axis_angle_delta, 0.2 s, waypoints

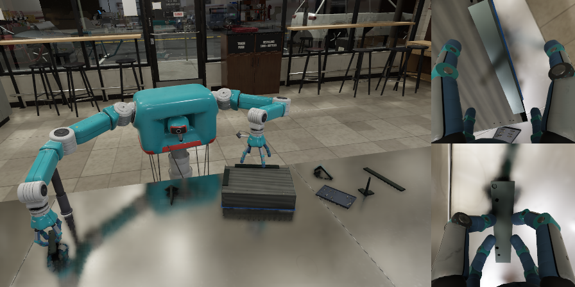R 515 -610 30, 0 0 -100, 62 79 0, 31, tips 0 -21 121, 23 0 122, 0 23 122, -24 0 122. L 432 283 127, 0 1 -100, -100 0 0, 126, tips 0 72 123, 73 0 123, 0 -73 123, -73 0 123. Base. Camera 1459 -293 793, -84 30 -45, 35 93 -3

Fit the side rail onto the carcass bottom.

right position: -0.1 0.0 1.3; gripper: 1.6; thumb: 0.0 1.0 -0.4; index: -1.8 0.0 -0.8; middle: 0.0 -1.9 -0.9; ring: 1.8 0.0 -0.8
left position: 0.0 0.0 0.0; thumb: 0.0 0.1 0.1; index: 0.0 0.0 0.0; middle: 0.0 0.0 0.1; ring: 0.0 0.0 0.0
